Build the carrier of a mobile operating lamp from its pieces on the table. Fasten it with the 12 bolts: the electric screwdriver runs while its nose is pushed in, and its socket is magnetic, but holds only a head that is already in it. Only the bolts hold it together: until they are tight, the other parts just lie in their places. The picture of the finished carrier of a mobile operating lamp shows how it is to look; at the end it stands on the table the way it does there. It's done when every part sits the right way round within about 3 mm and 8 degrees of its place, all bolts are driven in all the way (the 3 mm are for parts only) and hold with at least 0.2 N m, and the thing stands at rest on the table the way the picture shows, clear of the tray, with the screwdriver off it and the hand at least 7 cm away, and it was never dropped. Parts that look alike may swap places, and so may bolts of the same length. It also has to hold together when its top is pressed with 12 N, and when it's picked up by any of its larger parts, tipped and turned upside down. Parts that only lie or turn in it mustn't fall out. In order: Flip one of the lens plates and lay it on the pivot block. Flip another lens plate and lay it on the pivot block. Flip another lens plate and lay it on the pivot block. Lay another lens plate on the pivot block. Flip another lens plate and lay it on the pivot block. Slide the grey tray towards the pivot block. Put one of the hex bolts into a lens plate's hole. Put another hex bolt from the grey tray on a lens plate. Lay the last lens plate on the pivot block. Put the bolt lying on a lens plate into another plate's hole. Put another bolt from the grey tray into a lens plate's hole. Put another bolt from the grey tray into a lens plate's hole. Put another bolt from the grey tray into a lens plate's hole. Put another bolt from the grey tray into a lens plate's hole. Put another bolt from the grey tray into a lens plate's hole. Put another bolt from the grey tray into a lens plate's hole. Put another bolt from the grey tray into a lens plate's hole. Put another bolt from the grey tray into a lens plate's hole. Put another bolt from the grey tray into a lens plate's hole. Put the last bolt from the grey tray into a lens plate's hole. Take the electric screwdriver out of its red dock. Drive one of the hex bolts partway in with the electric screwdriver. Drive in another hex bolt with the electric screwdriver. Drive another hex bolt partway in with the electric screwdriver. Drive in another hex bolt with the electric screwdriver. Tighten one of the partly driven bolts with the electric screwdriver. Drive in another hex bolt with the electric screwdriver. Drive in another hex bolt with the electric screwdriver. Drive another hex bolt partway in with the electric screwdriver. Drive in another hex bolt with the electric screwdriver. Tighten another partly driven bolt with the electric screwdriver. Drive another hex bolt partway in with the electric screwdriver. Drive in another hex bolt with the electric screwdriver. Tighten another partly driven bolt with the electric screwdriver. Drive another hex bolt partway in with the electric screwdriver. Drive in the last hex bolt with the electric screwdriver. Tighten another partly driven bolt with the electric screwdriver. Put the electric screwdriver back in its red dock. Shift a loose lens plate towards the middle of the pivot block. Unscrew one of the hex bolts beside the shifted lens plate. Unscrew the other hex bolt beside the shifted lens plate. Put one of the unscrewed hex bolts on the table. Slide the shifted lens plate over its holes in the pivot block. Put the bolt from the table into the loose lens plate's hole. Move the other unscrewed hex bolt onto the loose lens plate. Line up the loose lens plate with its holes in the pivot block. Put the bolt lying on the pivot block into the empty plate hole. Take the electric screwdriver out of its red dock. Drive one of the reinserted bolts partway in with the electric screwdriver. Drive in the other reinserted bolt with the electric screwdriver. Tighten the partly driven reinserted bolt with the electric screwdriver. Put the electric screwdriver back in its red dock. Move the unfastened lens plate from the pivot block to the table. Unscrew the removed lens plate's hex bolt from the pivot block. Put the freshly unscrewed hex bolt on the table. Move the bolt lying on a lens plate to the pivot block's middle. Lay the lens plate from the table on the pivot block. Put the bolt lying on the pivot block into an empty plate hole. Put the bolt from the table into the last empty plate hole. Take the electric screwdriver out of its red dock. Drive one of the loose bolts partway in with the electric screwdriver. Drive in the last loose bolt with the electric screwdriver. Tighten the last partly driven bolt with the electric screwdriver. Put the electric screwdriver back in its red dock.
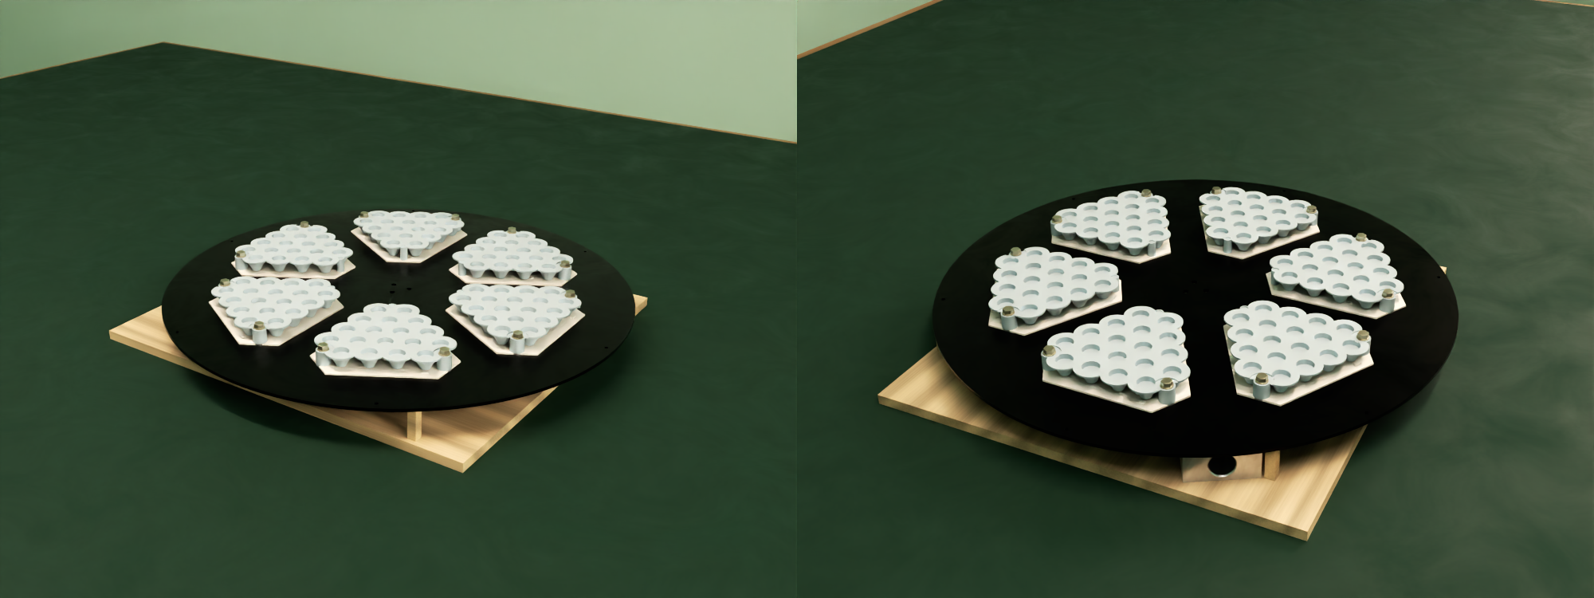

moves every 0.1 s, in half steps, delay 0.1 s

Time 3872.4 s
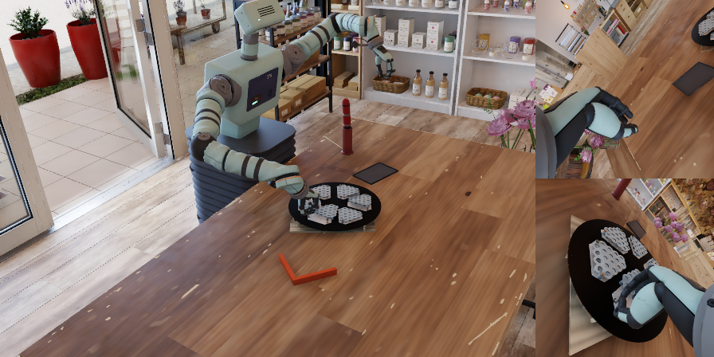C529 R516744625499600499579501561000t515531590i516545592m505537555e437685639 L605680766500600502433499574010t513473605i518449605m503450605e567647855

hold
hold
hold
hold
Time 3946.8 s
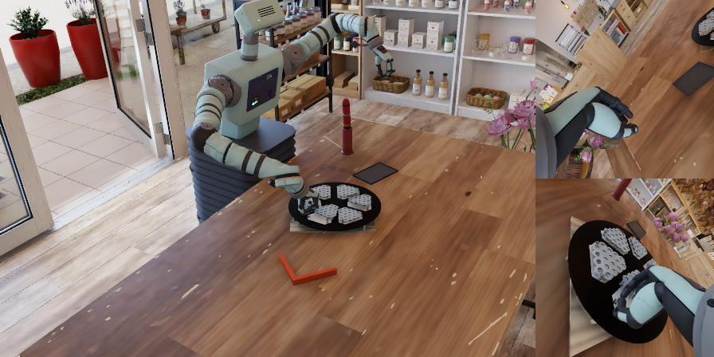C529 R516744625499600499579502561000t515531590i516545592m506538554e439676637 L606680766500600502433499574010t513473605i518449605m503450605e567647855

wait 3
Rt500504498i501496499
Rt500502499i500498499
Rt500499500i500501500
hold
Rt500498500i500502500
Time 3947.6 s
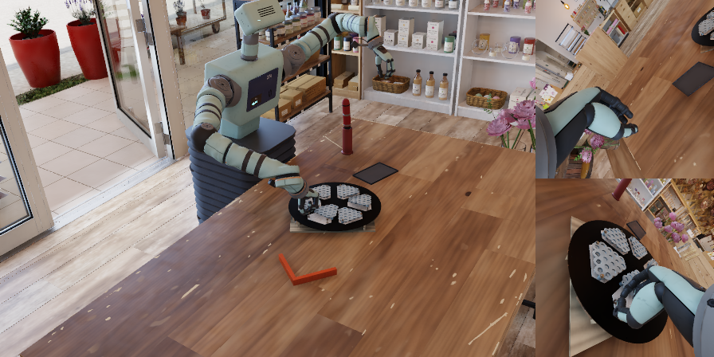C529 R516744625499600499579502561000t515531590i516545592m506538554e439676637 L606680766500600502433499574010t513473605i518449605m503450605e567647855

Rt500497500i499503500
Rt500494500i499506500
Ri499508500m500499504
R499496501t499497500i499506500m500500505
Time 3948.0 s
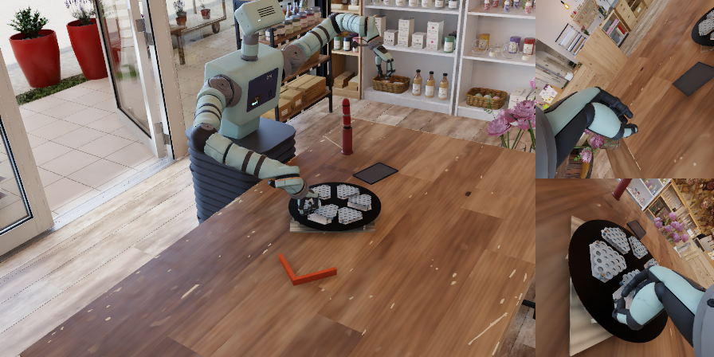C529 R516744625499600499579501561004t515527590i515549592m506538554e439676637 L606680766500600502433499574010t513473605i518449605m503450605e567647855

Rm500500505
Rm500500505
hold
hold
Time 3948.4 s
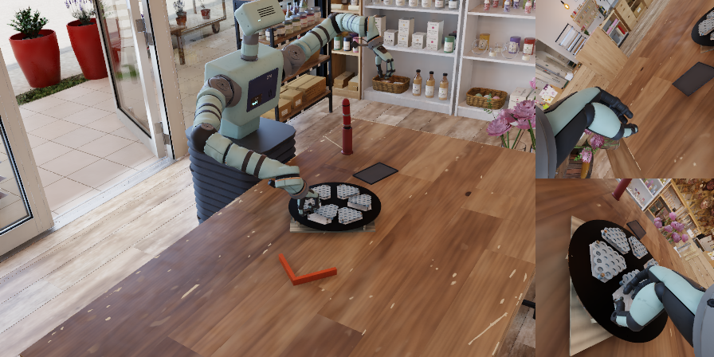C529 R516744625499600499579501561008t514525590i515554592m506537561e439676637 L605680766500600502433499574010t513473605i518449605m503450605e567647855

hold
hold
hold
hold
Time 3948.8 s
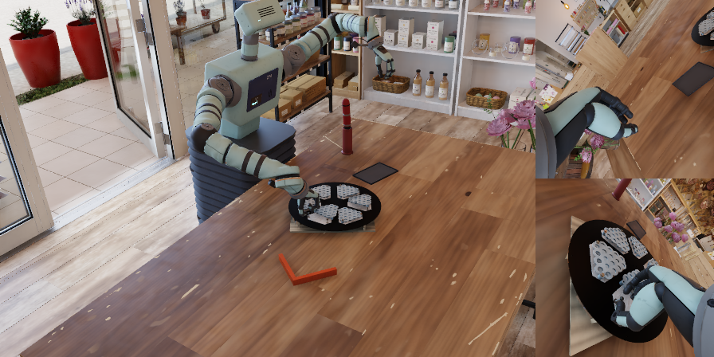C529 R516744625499600499579501561008t514525590i515554592m506537562e439676637 L605680766500600502433499574010t513473605i518449605m503450605e567647855

hold
hold
hold
R499498501500510500500
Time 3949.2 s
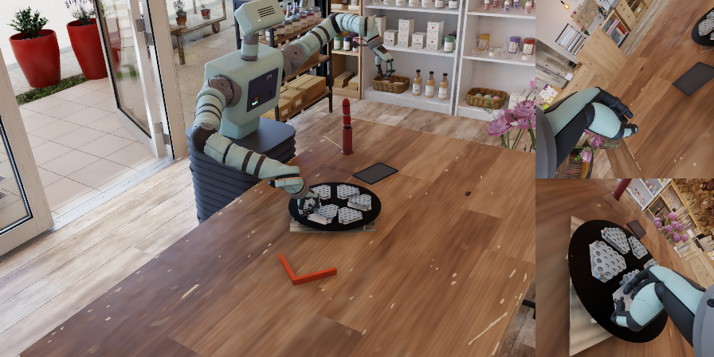C529 R516744625499600499579501561008t514525590i515554592m506537562e439676637 L605680766500600502433499574010t513473605i518449605m503450605e567647855

R499498501500528500500
R497496500500548500500
R497496500500566500500
R497496500499576501500
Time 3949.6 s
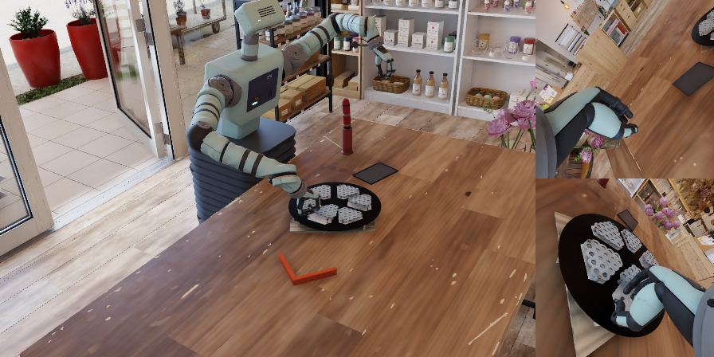C529 R516744625498600500593502537008t514525590i515554592m506537562e433672637 L605680766500600502433499574010t513473605i518449605m503450605e567647855

R497496500499578501500e493450501
R499496501499576499500
R499496501499574499500
R497498503500574500500
